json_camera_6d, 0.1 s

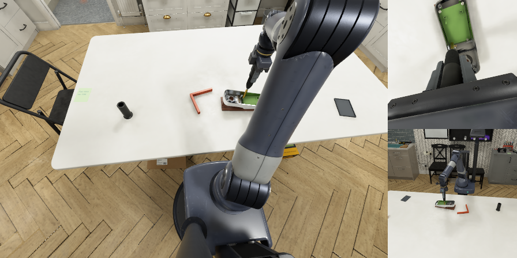R 268 -238 698, -1 47 88, -1 88 -47, 30. Base. Camera 676, 0 -47 -88
{"arm": {"position": [0.268, -0.238, 0.698], "rotation": [1.000, 0.011, 0.005, -0.007, 0.884, -0.468], "gripper": 0.030}, "base": [0.000, 0.000, 0.000]}

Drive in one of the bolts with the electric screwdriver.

{"arm": {"position": [0.268, -0.236, 0.701], "rotation": [1.000, 0.010, 0.005, -0.007, 0.883, -0.470], "gripper": 0.000}, "base": [0.000, 0.000, 0.000]}
